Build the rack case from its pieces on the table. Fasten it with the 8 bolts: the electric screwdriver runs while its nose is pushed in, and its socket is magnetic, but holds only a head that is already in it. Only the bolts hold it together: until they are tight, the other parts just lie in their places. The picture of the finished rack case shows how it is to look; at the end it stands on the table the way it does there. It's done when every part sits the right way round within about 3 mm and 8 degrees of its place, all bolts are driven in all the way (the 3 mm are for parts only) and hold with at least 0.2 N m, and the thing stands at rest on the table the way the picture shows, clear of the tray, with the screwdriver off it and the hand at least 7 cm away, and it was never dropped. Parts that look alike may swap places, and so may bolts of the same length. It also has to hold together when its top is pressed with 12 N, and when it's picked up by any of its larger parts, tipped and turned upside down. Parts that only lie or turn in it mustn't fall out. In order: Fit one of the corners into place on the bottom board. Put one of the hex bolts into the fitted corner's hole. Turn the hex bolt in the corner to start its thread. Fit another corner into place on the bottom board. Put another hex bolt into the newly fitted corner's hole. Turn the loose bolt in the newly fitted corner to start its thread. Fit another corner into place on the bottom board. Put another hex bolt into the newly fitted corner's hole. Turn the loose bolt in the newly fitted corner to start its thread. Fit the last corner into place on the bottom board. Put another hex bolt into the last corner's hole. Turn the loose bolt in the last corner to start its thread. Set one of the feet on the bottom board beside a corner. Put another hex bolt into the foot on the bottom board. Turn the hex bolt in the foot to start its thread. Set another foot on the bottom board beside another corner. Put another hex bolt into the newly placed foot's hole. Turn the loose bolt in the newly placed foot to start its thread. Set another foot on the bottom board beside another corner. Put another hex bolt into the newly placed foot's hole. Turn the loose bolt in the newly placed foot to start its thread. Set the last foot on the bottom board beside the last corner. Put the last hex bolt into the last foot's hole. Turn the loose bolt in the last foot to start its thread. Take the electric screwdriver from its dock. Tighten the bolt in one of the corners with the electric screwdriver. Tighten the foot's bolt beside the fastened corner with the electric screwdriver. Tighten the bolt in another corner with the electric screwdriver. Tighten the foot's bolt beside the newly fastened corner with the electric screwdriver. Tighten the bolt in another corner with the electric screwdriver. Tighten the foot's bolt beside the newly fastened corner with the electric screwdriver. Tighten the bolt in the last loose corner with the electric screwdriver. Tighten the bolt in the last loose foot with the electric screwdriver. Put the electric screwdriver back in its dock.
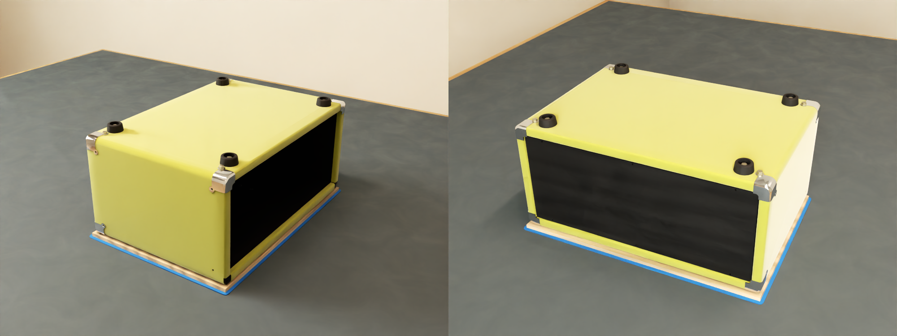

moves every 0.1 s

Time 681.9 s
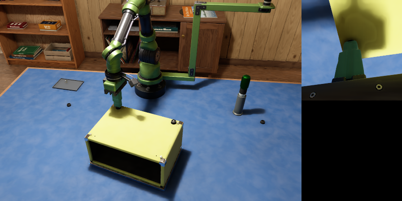C538 R465667455500600499454499411000e490577521

R500502500501551499500e497500500
R500502500501551499500
R500501501500551500500
R500501500500551500500
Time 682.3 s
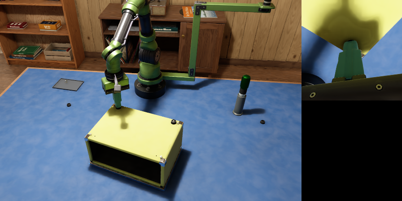C538 R465667455500600500405500468000e490577521

R500502500500551500500
R500501500500551500500
R500501500500550500500
R500501500500534500500
